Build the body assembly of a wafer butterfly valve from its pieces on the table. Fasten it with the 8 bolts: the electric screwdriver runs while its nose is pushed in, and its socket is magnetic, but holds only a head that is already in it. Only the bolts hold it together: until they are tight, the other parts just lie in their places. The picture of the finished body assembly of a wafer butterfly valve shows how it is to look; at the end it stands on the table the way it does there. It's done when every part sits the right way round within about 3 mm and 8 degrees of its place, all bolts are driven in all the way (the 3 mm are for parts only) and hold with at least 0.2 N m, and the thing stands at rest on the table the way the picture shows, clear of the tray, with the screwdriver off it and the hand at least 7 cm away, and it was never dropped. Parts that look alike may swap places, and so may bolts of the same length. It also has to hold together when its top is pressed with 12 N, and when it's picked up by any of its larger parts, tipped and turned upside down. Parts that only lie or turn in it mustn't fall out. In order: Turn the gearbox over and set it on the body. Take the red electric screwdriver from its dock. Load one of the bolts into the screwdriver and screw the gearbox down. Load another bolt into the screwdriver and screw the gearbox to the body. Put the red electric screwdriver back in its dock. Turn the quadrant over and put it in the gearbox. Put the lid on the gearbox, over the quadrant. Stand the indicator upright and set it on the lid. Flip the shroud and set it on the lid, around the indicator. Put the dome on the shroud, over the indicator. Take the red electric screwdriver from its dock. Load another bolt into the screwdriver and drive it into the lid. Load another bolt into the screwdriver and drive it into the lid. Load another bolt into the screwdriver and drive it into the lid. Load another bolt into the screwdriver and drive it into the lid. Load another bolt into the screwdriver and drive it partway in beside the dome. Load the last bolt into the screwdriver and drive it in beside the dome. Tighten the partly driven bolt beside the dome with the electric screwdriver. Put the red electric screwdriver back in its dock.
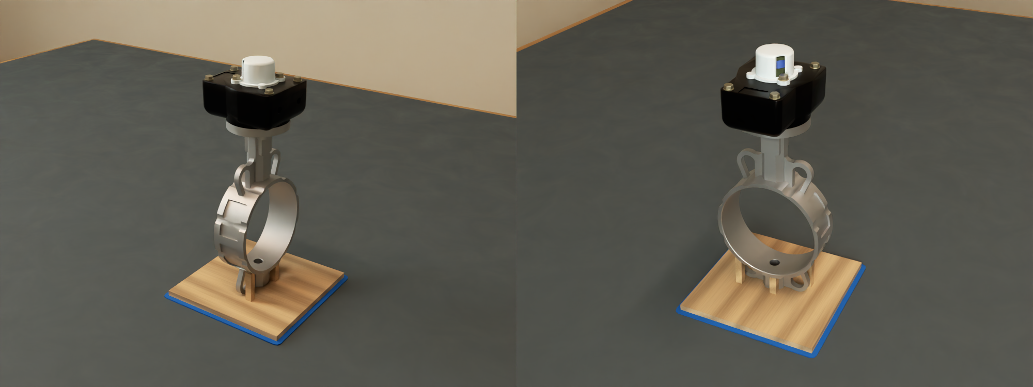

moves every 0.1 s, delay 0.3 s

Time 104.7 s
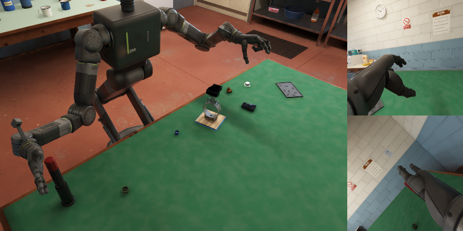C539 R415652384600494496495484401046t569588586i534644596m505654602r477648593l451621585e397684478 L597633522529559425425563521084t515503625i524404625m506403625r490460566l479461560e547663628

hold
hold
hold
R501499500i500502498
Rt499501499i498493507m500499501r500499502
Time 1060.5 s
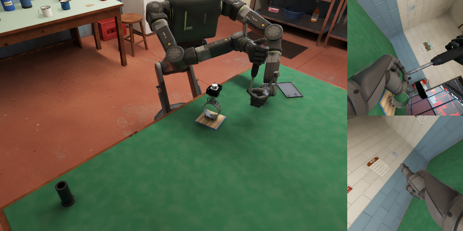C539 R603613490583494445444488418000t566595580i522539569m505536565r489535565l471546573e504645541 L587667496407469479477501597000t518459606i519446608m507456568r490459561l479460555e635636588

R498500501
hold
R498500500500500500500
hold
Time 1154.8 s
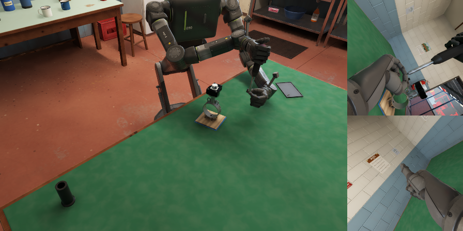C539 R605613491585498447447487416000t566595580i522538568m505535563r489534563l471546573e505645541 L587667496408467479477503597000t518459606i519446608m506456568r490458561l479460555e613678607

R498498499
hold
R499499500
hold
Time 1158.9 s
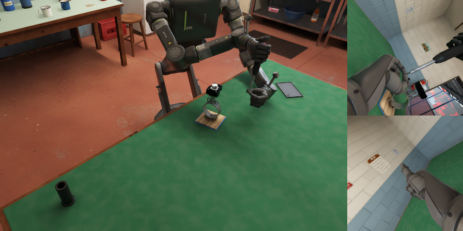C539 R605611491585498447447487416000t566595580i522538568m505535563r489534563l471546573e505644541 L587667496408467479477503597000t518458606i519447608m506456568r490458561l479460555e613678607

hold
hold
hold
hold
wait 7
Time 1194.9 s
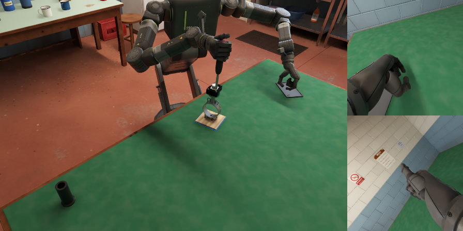C539 R564605487596497471471490405000t566595580i522538567m505535563r489534563l471546573e458647537 L647688536464589472432495573004t518467607i518439608m506456574r490460566l479461560e660633645

R498500500 L516515511505498491500e500499500
R498499500 L509516507503499495500
R499499500 L504514504501499498500
L500509502
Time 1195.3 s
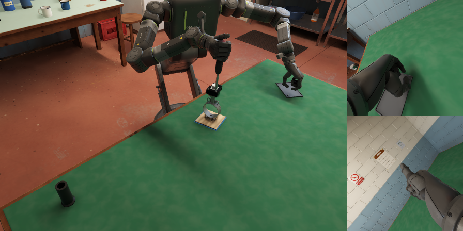C539 R564605487596497471471490405000t566595580i522538567m505535563r489534563l471546573e458647537 L659694544485597483427501568004t518467607i518439608m506456574r490460566l479461560e660632646

hold
hold
L498499500
hold
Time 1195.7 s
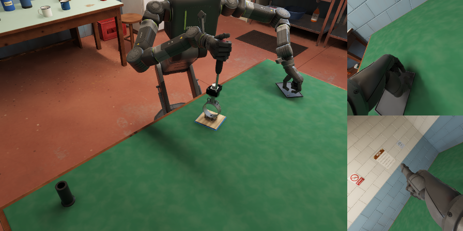C539 R564604486596497471470491405000t566595580i522538567m505535563r489534563l471546573e458646537 L661699545488598484426502567004t518467607i518439608m506456574r490460566l479461560e660633646

R498499500
R498497500
R498495500
R498493501
R498489502
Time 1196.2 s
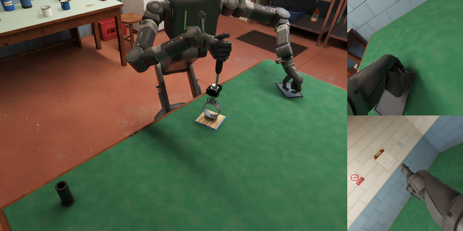C539 R564604486596497471471491405000t566595580i522538567m505535563r489534563l471546573e458646537 L661699545489598484426502567004t518467607i518439608m506456574r490460566l479461560e660633646

R499486503
R499487502
R499491501
hold
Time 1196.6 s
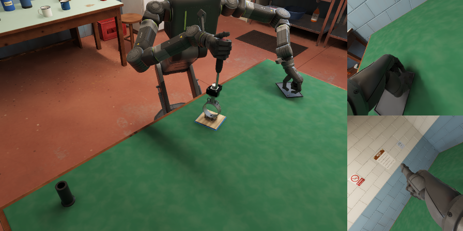C539 R563602486596496471470491405000t566595580i522538567m505535563r489534563l471546573e458646537 L661699545488598484426502567004t518467607i518439608m506456574r490460566l479461560e660633646

hold
hold
hold
hold
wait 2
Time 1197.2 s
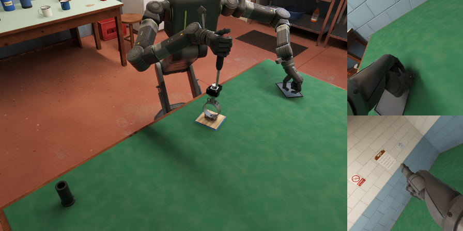C539 R564600486596496471470491405000t566595580i522538567m505535563r489534563l471546573e459644536 L661699545488598484426502567004t518467607i518439608m506456574r490460566l479461560e660633646

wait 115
L499501500500502499500
L498507499500506498500
L497511499499507498500
L497510500499505499500
L499506501
L499503501
L499502501
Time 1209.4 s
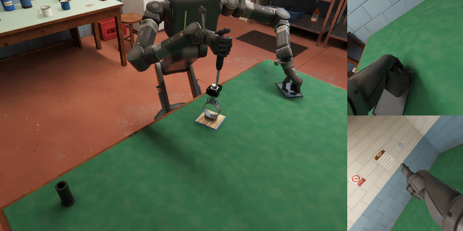C539 R564600486596496471470491405000t566595580i522538567m505535563r489534563l471546573e459644536 L660702545489598484431504572004t518467607i518439608m506456574r490460566l479461560e660634646

hold
hold
Lt500498500i500502500
L499499500i500502499
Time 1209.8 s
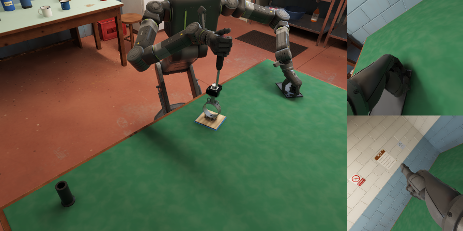C539 R564600486596496471470491405000t566595580i522538567m505535563r489534563l471546573e459644536 L660705545489598484432504573004t518467606i518439608m506456574r490460566l479461560e660635646

Lt500496498i500504498m500500497r500500497l500500498
Ll500500497
Li500502499m500500497r500500497
Li500501500m500500497r500500497l501500497
Lt500499500i500501500m500500497r500500497
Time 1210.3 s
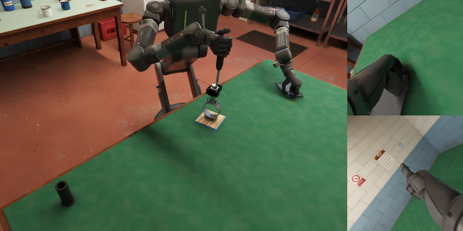C539 R564600486596496471470491405000t566595580i522538567m505535563r489534563l471546573e459644536 L660705545489598484432504573001t518465606i518441607m506456573r490460566l479461559e660635646

Li500502500m500500497r500500497l500499498
Lt500499500m500500497r500500497l500499498
Lt500502502i500498502m500500499r500499500l500499500
Lm500500506r500500506l500501505
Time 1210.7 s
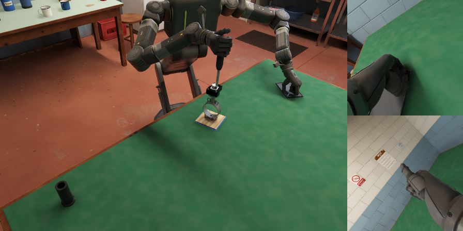C539 R564600486596496471470491405000t566595580i522538567m505535563r489534563l471546573e459644536 L660705545489598484432504573000t518462604i519443606m506456569r490460561l479461555e660635645

Lm500500507r500500506
Li499500500m500500506r500500505
L499499501t500498499i500503499m500500501r500500501l500500501
Lt500497498i500504498m500500497r500500497l500499498
Lt500496498l501500497
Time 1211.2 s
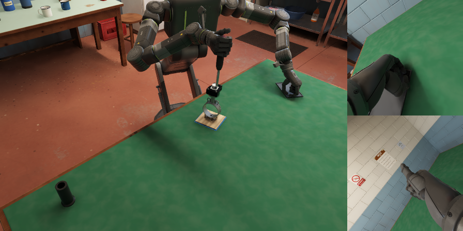C539 R564600486596496471470491405000t566595580i522538567m505535563r489534563l471546573e459644536 L660705545489598484432504573000t518464606i519442608m506457572r490460564l479461558e660635645

L499499501m500500497l501500497
Li500501500m500500497r500500497l500500498
Lt500499500i500501500m500500497l500500498
Lm500500497r500500497l500500498
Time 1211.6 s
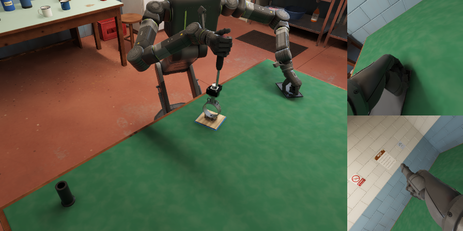C539 R564600486596496471470491405000t566595580i522538567m505535563r489534563l471546573e459644536 L660705545489598484432504573000t518461605i519445606m507457571r490460563l479461557e660635646

Lt500498500i500502499m500500497r500499497l500499498
hold
Lm500499498l500499499
Lr499499499l500499499
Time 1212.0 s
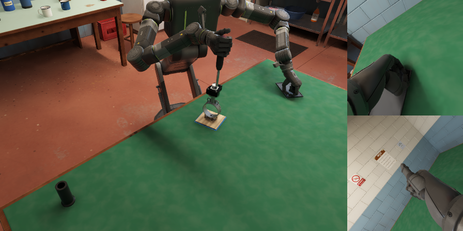C539 R564600486596496471470491405000t566595580i522538567m505535563r489534563l471546573e459644536 L660705545489598484432504573000t518460605i519446607m507457567r491460560l479461554e660635646

L500499501t500498499
L501499502
L502499503r500499499
L503500504
